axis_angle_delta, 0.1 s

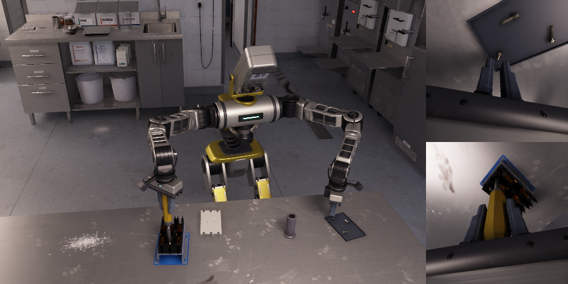R 533 -462 1000, 0 0 -100, -78 -63 0, 30. L 500 227 801, 0 0 -100, 83 -55 0, 12. Base. Camera 1615 -610 1864, -84 24 -49, 28 96 0

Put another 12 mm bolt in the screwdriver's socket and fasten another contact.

right position: 0.0 0.1 0.0; rotation: 0.76 0.51 0.40 0.1; gripper: 0.0
left position: 0.0 0.0 0.0
base: 0.0 0.0 0.0
